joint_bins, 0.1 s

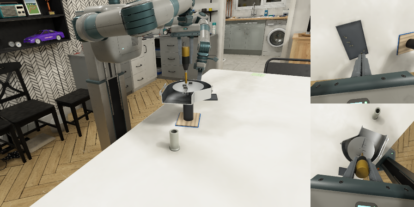R joints 95 20 -83 115 -82 96 -21, 483 -17 316, 0 1 -100, -89 -46 0, 36. L joints 82 63 -113 126 -102 55 80, 427 266 67, -4 -26 -96, 29 -93 24, 2. Torso joints 744. Base. Camera 925 -927 563, -52 74 -42, 83 55 -8

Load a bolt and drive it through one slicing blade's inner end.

128 128 128 128 128 128 128 52 127 131 130 125 141 124 98 0 128 128 128 128
